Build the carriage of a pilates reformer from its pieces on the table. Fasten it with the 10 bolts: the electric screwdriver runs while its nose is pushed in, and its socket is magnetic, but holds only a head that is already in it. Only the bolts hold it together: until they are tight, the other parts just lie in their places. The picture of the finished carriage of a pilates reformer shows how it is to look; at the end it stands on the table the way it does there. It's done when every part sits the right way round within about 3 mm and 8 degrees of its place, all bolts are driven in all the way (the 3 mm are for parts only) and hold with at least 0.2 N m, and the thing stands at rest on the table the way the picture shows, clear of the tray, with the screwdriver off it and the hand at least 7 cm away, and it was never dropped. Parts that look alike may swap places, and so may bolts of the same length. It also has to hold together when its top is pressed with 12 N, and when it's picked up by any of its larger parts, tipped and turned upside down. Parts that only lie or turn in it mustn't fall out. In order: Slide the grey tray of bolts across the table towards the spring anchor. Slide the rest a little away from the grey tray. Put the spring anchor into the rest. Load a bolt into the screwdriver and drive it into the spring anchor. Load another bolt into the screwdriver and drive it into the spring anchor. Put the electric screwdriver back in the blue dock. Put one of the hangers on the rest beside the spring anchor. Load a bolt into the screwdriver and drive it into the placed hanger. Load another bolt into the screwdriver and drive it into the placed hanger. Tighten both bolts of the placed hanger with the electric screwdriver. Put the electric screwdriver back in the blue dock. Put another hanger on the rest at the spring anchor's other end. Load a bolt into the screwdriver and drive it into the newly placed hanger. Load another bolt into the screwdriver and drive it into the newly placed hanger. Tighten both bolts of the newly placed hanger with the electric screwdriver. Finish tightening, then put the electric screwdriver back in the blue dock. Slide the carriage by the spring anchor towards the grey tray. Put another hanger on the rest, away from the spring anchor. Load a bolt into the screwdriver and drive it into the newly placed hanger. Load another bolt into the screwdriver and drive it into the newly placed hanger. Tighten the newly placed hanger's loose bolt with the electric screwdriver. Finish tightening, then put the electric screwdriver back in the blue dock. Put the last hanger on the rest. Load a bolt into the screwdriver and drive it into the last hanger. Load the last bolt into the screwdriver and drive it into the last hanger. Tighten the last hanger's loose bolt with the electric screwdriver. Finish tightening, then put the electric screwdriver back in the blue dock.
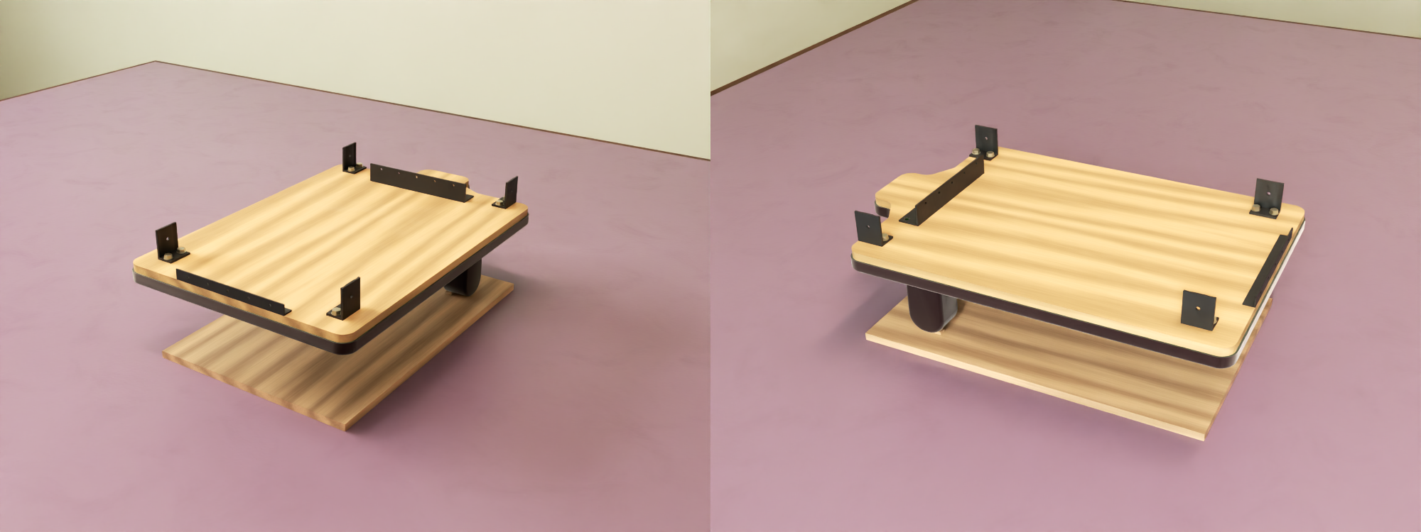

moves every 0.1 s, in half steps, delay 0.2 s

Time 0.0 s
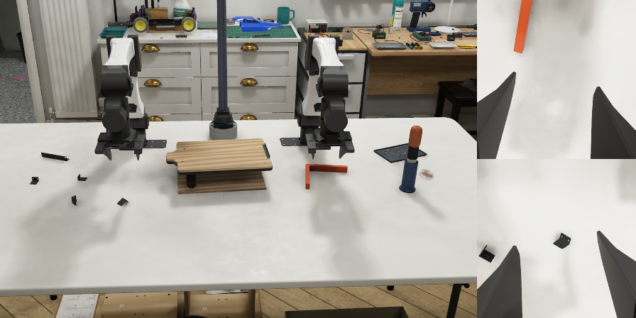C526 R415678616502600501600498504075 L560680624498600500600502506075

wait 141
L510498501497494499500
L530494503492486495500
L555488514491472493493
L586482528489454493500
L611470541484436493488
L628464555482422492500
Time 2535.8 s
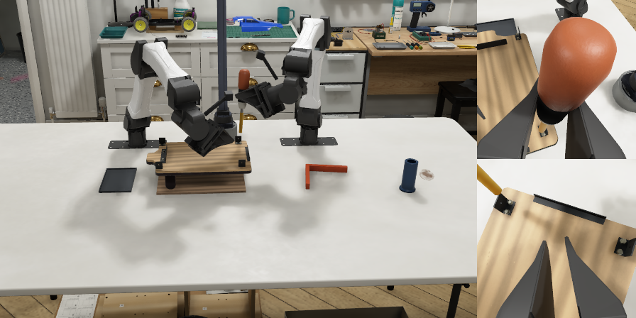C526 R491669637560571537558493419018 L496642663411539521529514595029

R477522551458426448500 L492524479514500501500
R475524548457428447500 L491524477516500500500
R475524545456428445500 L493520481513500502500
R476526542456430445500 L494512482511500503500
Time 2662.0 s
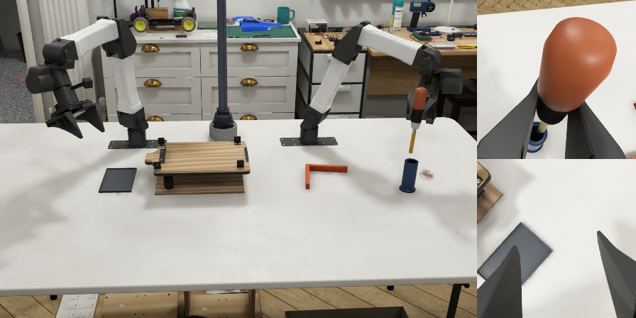C526 R394654610539582458442486420075 L624643622463542417409498540029

hold
hold
hold
hold
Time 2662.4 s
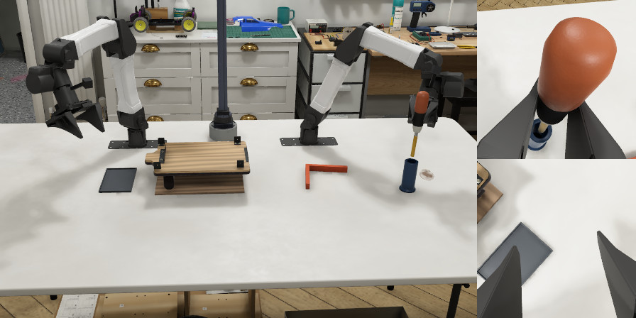C526 R394654610539582458442486420075 L626645622463542417408499540029

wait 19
L499490494485504502500
L494496490485506502500
L491510489485508502500
L494528490485510502500
L494546490
L494560490485512502500
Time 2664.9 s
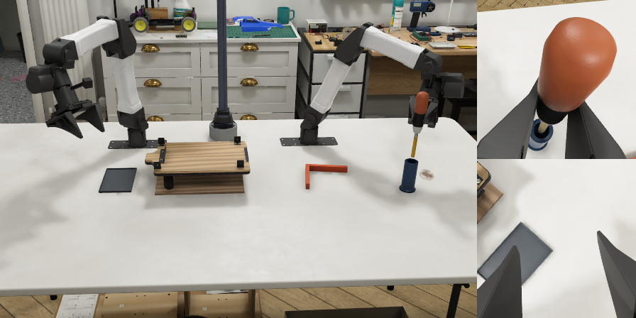C526 R394654610539582458442486420075 L625647622462542417409499541029

L492564491485512502500
L495562491484512500500
L496554493483510499500
L500548496
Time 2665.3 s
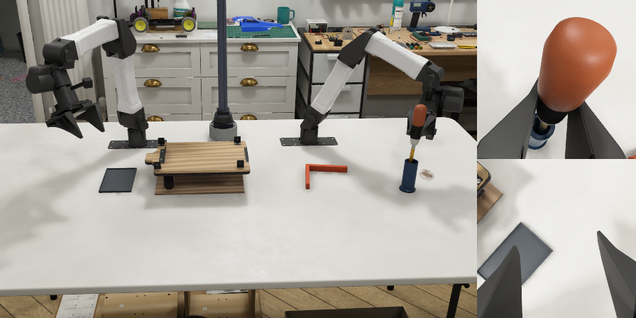C526 R394654610539582458442486420075 L625656622459542419410497544029

L501542495483508499500
L502540496485508498500
L501536495486508497500
L500530496
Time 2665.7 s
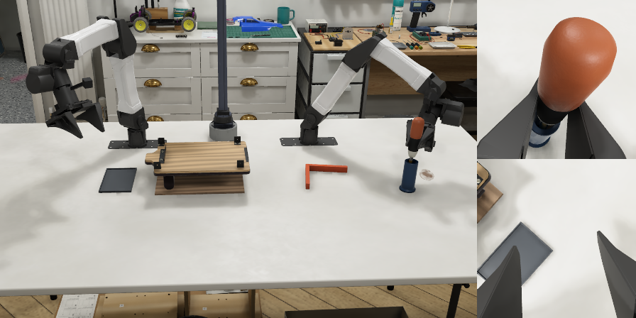C526 R394654610539582457442486420075 L625666622457542420412498547029

L500520496
L498514497487504498500
L498510497
hold
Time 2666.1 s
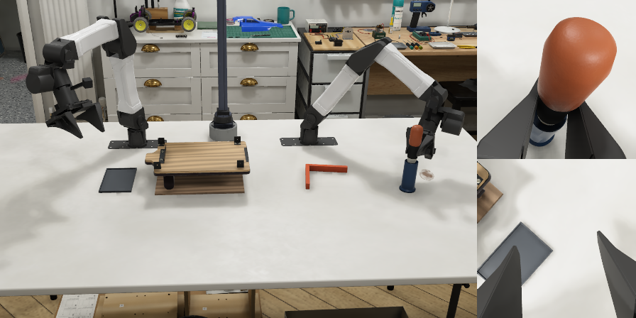C526 R394654610539582457442486420075 L625671622455542421413500549029

hold
hold
hold
hold
hold
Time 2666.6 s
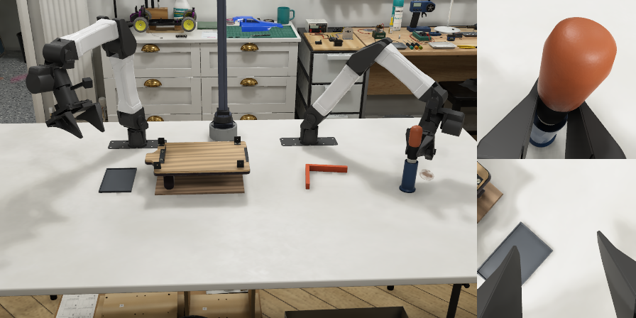C526 R394654610539582457442486420075 L625671622455542421413501550029

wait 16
L498502497
L502488499495500499500
L502478499496500493540
L501476502496500493540
L500476500496500493540
L500478500496500493524
hold
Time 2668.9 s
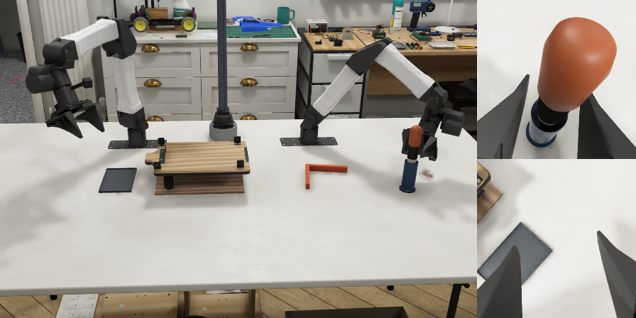C526 R394654610539582457442486420075 L625671622456542421413501549062

L500478500
L504480502
L512488509498496497500
L525494518499494498500
L541496529499488498500
L556492544498482497500
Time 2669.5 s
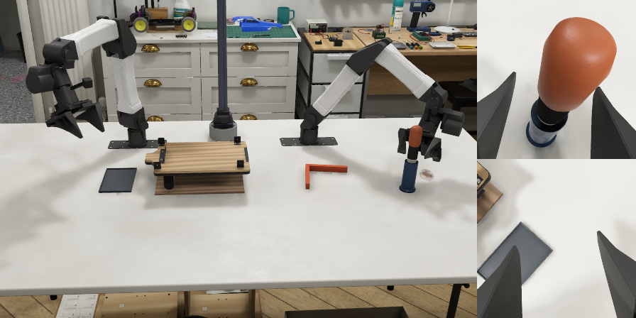C526 R394654610539582457442486420075 L626671622456542421413501549075

L568478560496478493500
L575466572497474490500
L582456584496470489500
L585450592496468486500
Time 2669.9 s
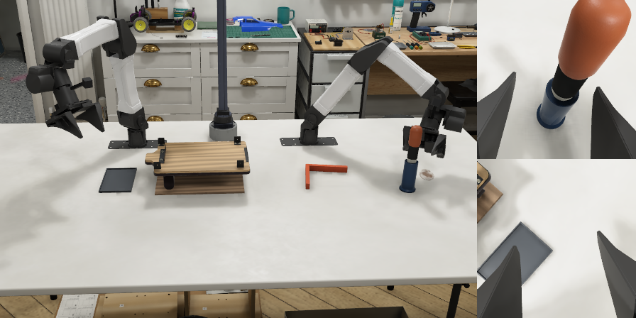C526 R394654610539582457442486420075 L635671630465542416408501539075

L580442596494468482500
L571438593496470481500
L554442575496476481500
L535450551498484485500
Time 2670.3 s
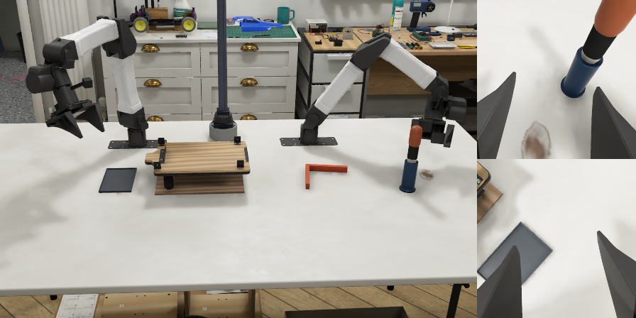C526 R394654610539582457442486420075 L646669642479542412403504525075

L519458528
L508464514498496489500
L503466505
hold
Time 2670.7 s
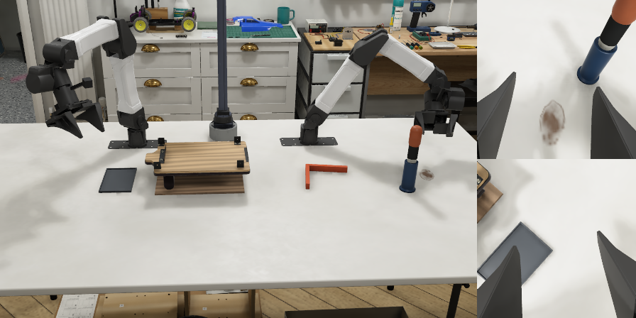C526 R394654610539582457442486420075 L652666650488542410402507516075

hold
hold
hold
hold
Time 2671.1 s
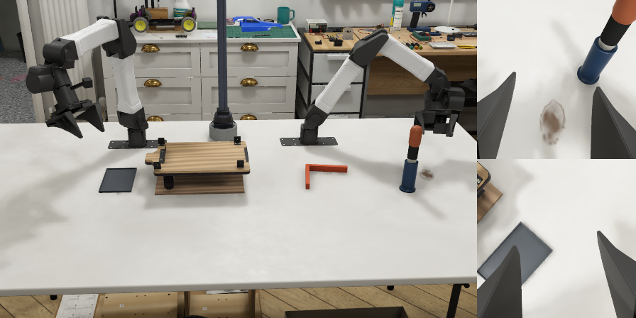C526 R394654610539582457442486420075 L652666650488542410402507516075

hold
hold
hold
hold
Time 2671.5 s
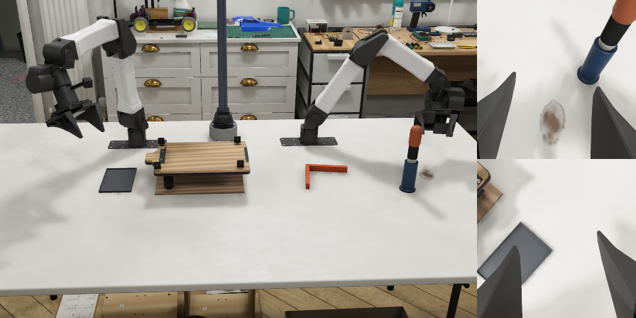C526 R394654610539582457442486420075 L652666650488542410402507516075

done
